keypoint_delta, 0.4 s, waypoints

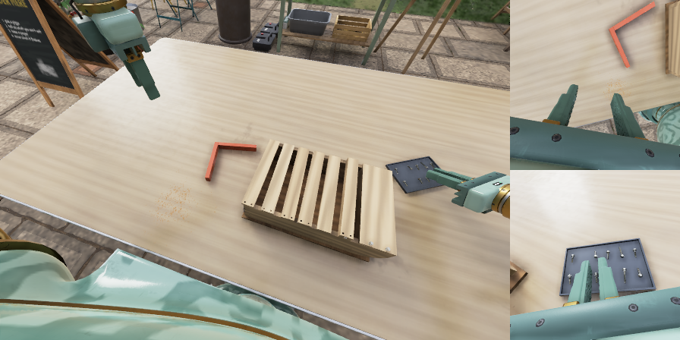R 473 412 255, -26 55 80, 95 0 31, 11. L -215 214 338, 0 100 -1, 67 -1 -74, 49. Base. Head 18 57. Camera 460, 0 84 55, 100 0 0

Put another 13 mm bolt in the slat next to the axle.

R489528541496501498496501499 L500500500 B500500500
